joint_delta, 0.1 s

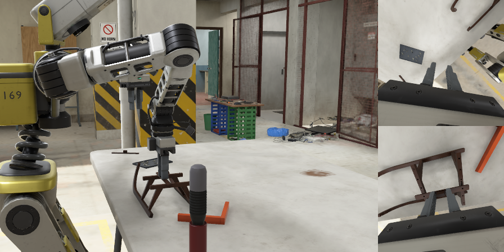R joints 107 23 -129 119 -91 54 90, 340 -88 103, 0 1 -100, 0 -100 -1, 26. L joints 104 70 -89 128 -78 98 -1, 330 262 273, 0 0 -100, -87 -50 0, 26. Torso joints 414. Base. Camera 27 -1250 447, 32 93 -16, 95 -32 0

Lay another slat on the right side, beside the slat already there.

R510505507506511507495500 L508496507494511513495500
